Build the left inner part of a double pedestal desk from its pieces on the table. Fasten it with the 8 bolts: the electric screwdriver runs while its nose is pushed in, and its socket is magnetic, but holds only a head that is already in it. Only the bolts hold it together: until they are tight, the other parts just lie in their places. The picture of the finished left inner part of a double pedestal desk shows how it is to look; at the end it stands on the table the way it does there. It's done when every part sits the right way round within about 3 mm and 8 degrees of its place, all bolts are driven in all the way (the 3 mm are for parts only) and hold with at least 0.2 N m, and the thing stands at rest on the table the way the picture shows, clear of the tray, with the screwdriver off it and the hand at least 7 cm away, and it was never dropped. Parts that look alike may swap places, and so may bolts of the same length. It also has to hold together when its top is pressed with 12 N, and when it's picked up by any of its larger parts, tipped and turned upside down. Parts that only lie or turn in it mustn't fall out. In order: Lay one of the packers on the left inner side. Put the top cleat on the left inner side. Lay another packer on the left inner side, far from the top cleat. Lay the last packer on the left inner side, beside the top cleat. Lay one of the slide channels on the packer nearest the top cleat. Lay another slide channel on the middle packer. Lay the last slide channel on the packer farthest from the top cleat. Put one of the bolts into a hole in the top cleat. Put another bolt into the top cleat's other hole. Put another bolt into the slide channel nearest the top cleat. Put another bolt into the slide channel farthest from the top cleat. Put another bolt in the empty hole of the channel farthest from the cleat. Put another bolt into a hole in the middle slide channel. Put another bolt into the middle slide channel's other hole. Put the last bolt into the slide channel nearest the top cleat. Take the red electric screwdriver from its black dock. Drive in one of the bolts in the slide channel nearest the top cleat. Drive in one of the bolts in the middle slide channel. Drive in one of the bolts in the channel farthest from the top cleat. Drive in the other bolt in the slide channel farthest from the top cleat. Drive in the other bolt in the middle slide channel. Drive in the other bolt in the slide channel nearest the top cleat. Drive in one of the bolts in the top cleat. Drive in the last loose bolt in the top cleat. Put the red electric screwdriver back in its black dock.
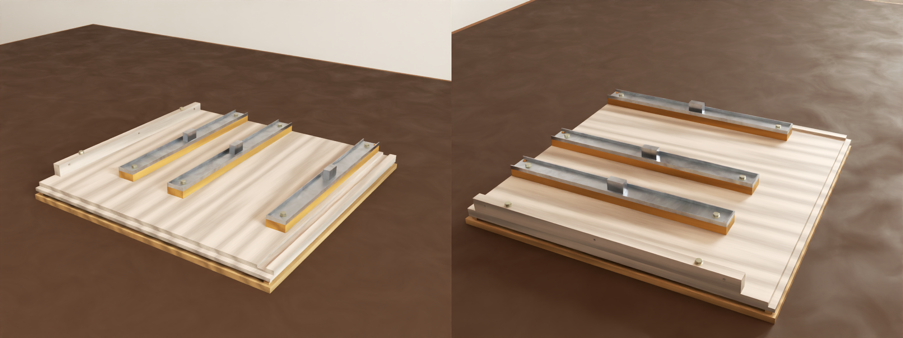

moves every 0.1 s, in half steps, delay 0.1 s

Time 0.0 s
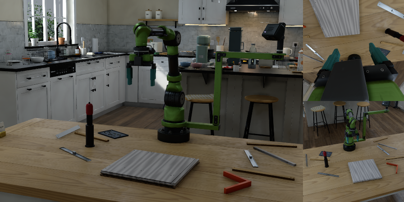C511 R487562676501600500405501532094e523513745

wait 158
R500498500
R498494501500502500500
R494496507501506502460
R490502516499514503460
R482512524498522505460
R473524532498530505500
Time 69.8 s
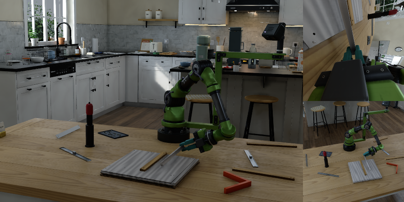C511 R534634685417542537462409517014e556545699

hold
R500502500
hold
R500500500
hold
R500502500
R501508497500498500500
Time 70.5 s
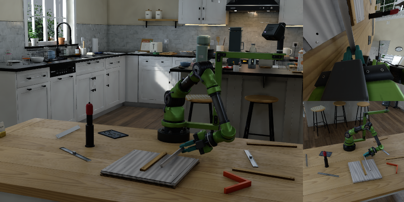C511 R534635685417542536462409517014e556546698

R500510496
hold
R499504498500500500514
R499502498500500500512
R500500500
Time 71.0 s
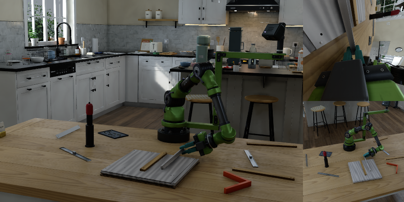C511 R534637684417542536461409516014e557547697

hold
hold
hold
hold
hold
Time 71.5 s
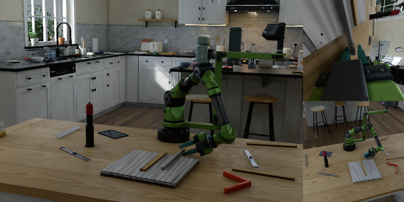C511 R534637684417542536461409516026e557547697

hold
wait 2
R504498498
R509494496
R516488492
R524484489
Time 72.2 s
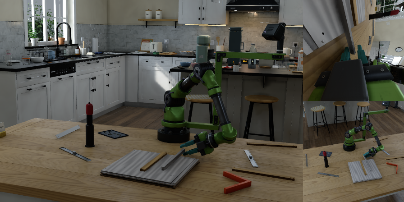C511 R536636683417542536461409516026e557547698

R524480489
R518478492
R512480497
R506488499
hold
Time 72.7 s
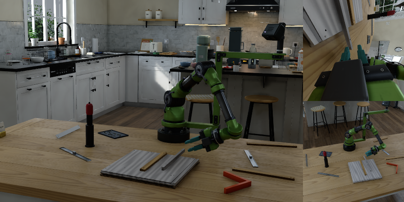C511 R540631682417542536461409516026e559546700

hold
hold
Re531498519
hold
R500500500
R497498499
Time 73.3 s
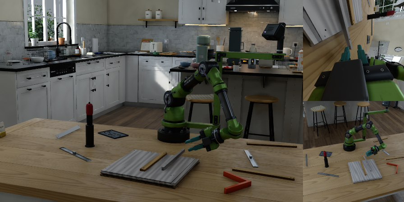C511 R540631682417542536461409516026e563545702

R497492499499500498500
R496488497498500496506
R495484494496500491500
R490480489493500481500
R484478481490500474500
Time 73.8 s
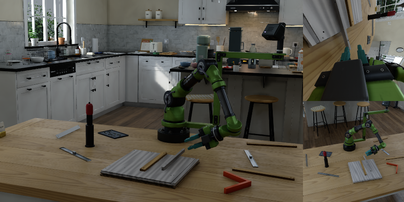C511 R539628681418546535458411518027e561542704

R479480474485500467500
R476488472482500462500
R475496470482500457500
R479502468482500457500
R479506468482500457500
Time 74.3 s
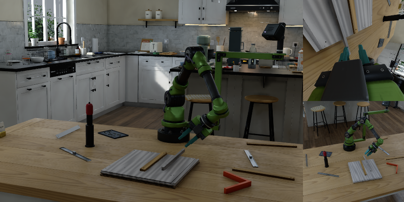C511 R534624674438574527432432529032e546529711

R479508468482500457500
R478506466482500456500
R479504465482500456500
R480504467483500459500
R484506470485500463500
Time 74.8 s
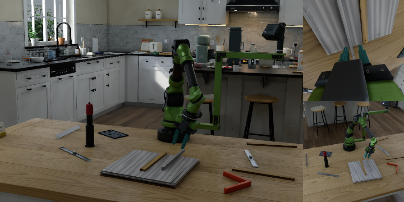C511 R528626665474596512412471538032e531522718

R486510475486500469500
R490510483490500478500
R492510488493500485500
R497508493497500493500
R499506498
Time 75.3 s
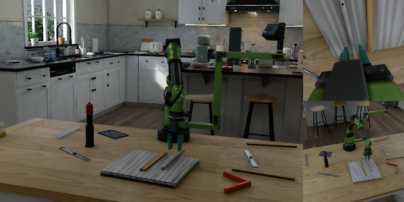C511 R524629659500600501408499540032e522522719

hold
hold
hold
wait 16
R501510497499500498492
R498526492
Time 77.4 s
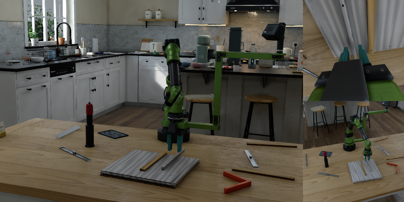C511 R524629659500600501408500540032e522522718

R497534488500498500500
R498530486
R499522489500498500500
R499514494
R499508498
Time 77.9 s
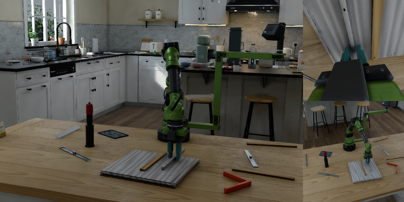C511 R524637656500600501408500538024e521526712

R500504500
R500504500500500500476
R500502500
hold
hold
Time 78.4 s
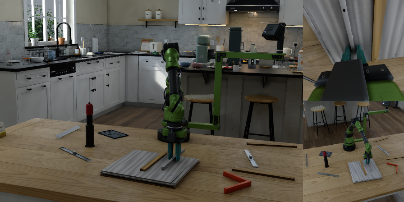C511 R524638656500600501408500538009e521527712

hold
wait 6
Re509498500
hold
R500496500
R500490500
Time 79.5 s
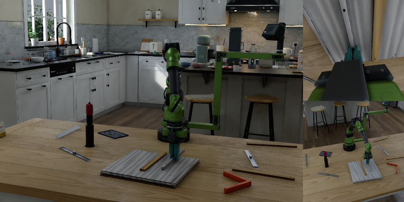C511 R524638656500600501408500538009e522526712

R496480500
R487472501
R474466501
R459464502
R444468502
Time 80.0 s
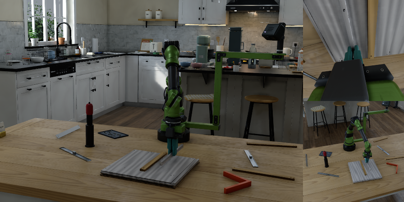C511 R521632656500600500408500538009e521524715

R429478504500502500500
R421488506
R419496507
R418498505
R418498503
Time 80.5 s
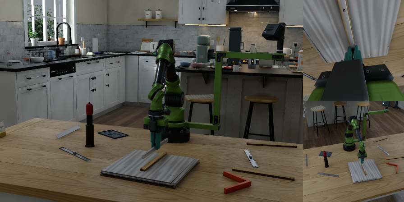C511 R502627657501600500408501539009e515523718

R418500503
R418502505
R422506503500502500500
R426510502
R435514502
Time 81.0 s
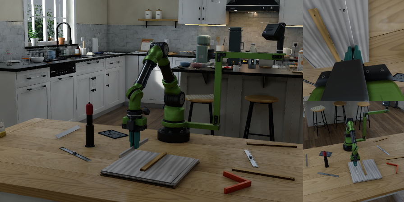C511 R480627658501600500408501540009e506526717

R450518501
R468520502
R483518501
R491514500
R496508500
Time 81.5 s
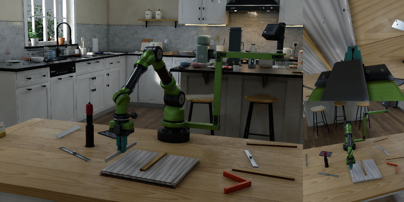C511 R468632659501600500408501540009e499531714

R500504500
hold
hold
R500500500
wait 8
R500502500
R500508500
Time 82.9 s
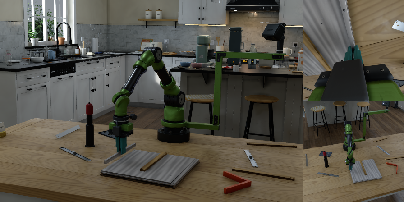C511 R467633658501600500408501540009e499532714

R500514500501500502500
R499516498
R499514498
R499510498
R500508500
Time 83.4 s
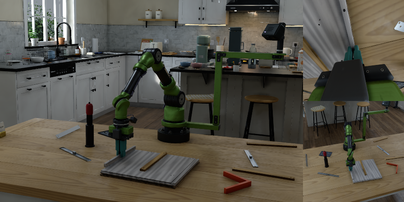C511 R467637658500600501408500540009e498533712

R500506500
R500504500
R500504500
R500504500
R500504500
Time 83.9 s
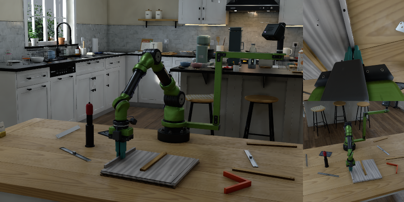C511 R467638658500600500408500540009e498534712

R500504500
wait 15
R500502500500500500514
R500500500500500500509
hold
hold
hold
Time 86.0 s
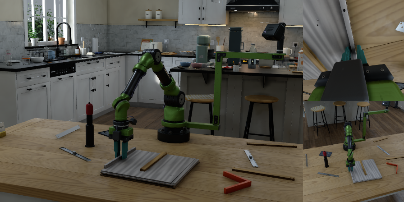C511 R467638658500600500408500540023e498534712

hold
hold
R500494500
R500486500500500500523
R500468500
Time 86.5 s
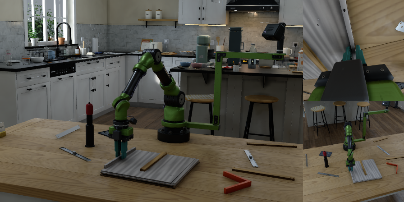C511 R467637658500600501408500540018e499533712

R500450500
R500442500
R500446500
R500460500
R500478500
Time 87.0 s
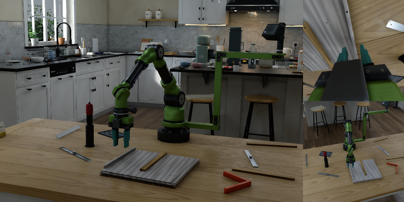C511 R467623658500600500408500540041e502528717

R500490500
hold
hold
hold
Re512500492
hold
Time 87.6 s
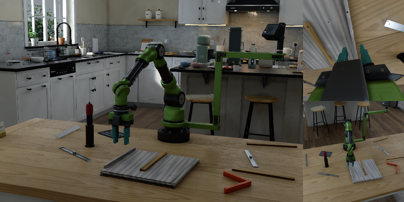C511 R467622658500600501408500540041e503528717

hold
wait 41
R502498499
R504494498500500500503
R516488497500494500500
R532488494500490500500
